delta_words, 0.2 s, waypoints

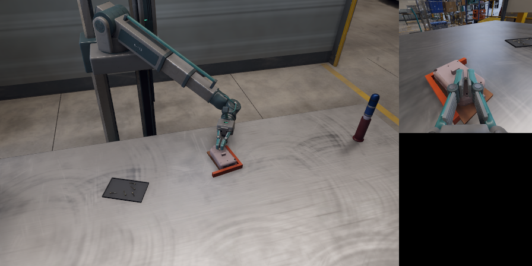R 94 834 987, -26 16 -95, -96 1 27, 6. Base. Camera 888, 1 62 79, 100 -1 0

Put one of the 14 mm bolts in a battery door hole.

R left 1 down 2 near 1 tipaway 0 close 6 B500501500
